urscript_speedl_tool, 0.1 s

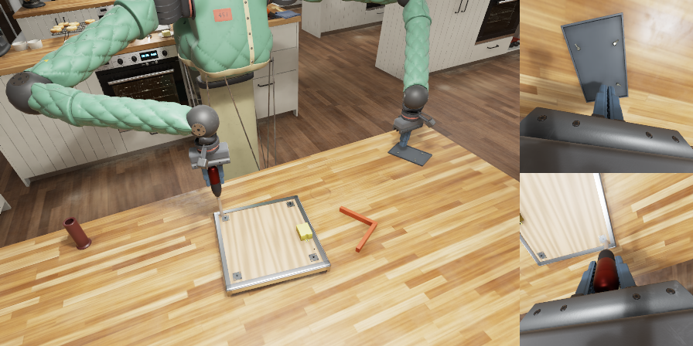R -181 624 738, 0 100 0, -98 0 -19, 32. L 546 776 1097, 0 100 0, -92 0 -39, 2. Base. Camera 821, -4 63 77, 100 7 0

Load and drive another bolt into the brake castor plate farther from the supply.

speedl(in_tool([0.000, 0.000, 0.000, 0.00, 0.00, 0.00]), a=5) # right
rq_move(254) # right
speedl(in_tool([0.000, 0.000, 0.000, 0.00, 0.00, 0.00]), a=5) # left
rq_move(255) # left
set_base([0.000, 0.000, 0.00])
